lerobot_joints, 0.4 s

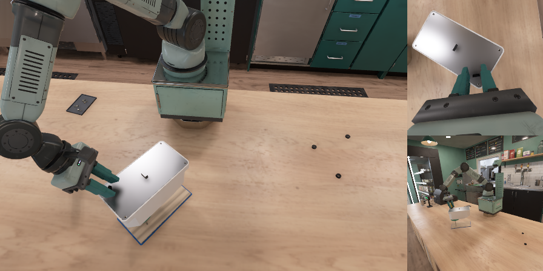R joints 31 44 7 92 24 61 47, 475 -149 220, -3 50 -87, 100 5 0, 28. Camera 726 97 756, -62 -5 -78, -8 100 1
{"j1.pos": 30.5, "j2.pos": 43.8, "j3.pos": 7.3, "j4.pos": 92.1, "j5.pos": 24.3, "j6.pos": 61.0, "j7.pos": 47.3, "grip.pos": 30}

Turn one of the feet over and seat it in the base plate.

{"j1.pos": 18.7, "j2.pos": 38.0, "j3.pos": 0.0, "j4.pos": 98.8, "j5.pos": 15.2, "j6.pos": 48.5, "j7.pos": 57.5, "grip.pos": 30}
